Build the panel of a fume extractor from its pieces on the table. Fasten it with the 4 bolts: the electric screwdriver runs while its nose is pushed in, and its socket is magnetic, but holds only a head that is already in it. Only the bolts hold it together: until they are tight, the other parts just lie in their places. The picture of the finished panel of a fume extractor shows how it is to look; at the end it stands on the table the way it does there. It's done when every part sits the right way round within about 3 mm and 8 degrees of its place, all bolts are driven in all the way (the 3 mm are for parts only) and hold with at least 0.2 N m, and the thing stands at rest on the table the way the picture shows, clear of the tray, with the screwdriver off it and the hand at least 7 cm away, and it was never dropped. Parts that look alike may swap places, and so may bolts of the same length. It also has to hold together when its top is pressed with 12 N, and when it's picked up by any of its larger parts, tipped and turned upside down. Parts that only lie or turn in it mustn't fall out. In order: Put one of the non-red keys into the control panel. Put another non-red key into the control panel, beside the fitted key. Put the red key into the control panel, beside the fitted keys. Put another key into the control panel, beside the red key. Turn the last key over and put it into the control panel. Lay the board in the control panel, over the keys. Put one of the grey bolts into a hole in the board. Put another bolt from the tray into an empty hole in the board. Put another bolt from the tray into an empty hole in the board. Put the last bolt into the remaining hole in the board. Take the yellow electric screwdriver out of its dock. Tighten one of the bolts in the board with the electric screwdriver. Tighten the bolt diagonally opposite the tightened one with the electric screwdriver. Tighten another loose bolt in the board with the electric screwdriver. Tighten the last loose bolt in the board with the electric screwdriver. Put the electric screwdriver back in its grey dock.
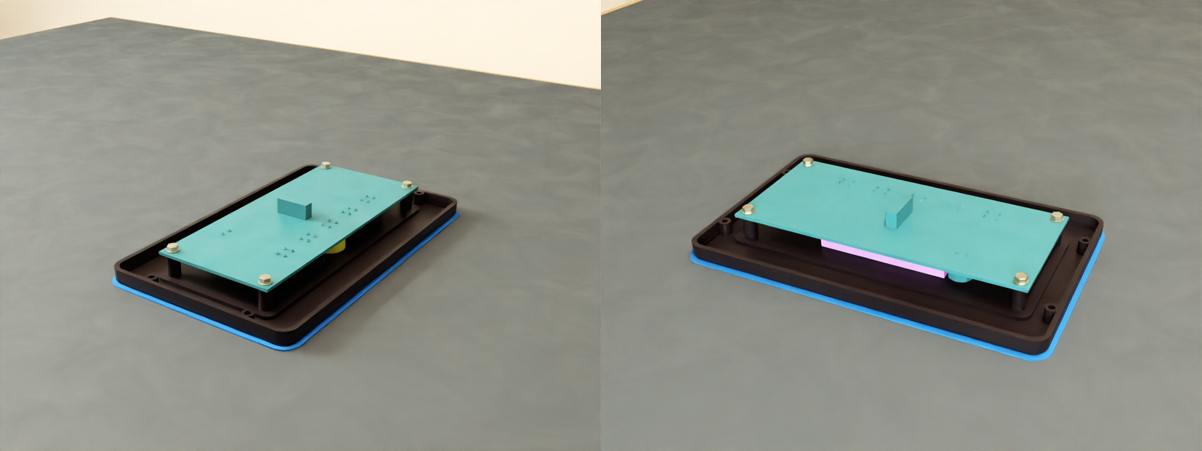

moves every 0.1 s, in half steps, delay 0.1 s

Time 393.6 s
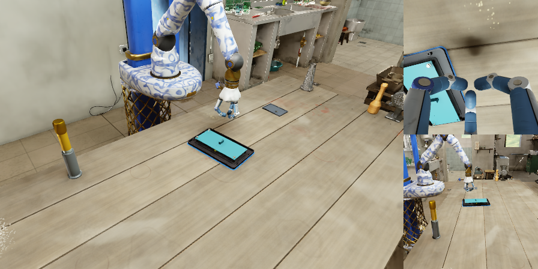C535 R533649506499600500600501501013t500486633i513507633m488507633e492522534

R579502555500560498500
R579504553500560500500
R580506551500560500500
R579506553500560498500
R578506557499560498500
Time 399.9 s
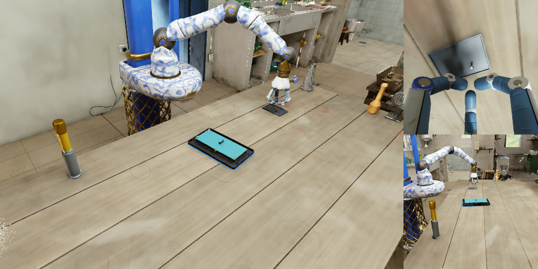C535 R599655551499600500486500401013t500486633i513507633m488507633e532553573

R512540503500506500500
R508536502500504500500
R504528501
R502520500500502500500
R502512499
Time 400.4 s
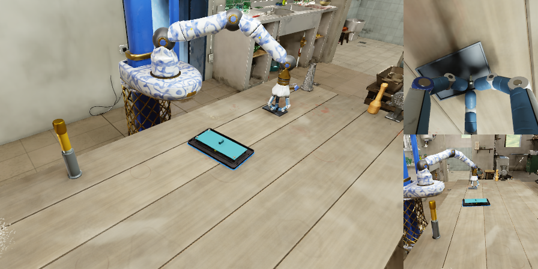C535 R601665552499600500481500402013t500486633i513507633m488507633e535561572

R500506498
R498502500
hold
hold
hold
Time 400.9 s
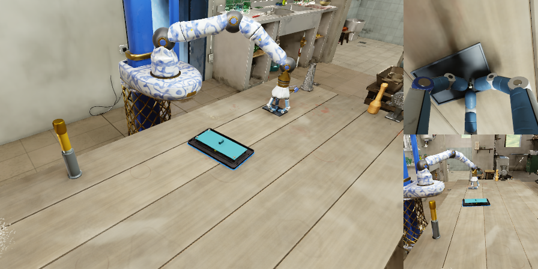C535 R602667552499600500481500402013t500486633i513507633m488507633e535562572

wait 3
R500500500
hold
R500502500
hold
R498504500
R498504500
R500504500
R500504500
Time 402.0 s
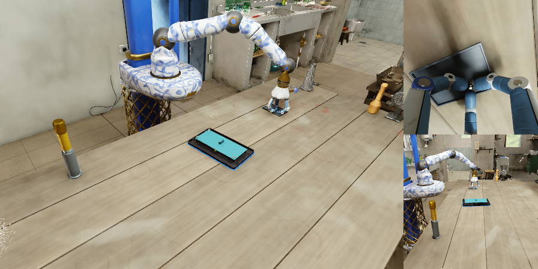C535 R601667552499600500481500402013t500486633i513507633m488507632e535562572

R500506498
R500500500m499501501
R500498500
hold
Rm499502501
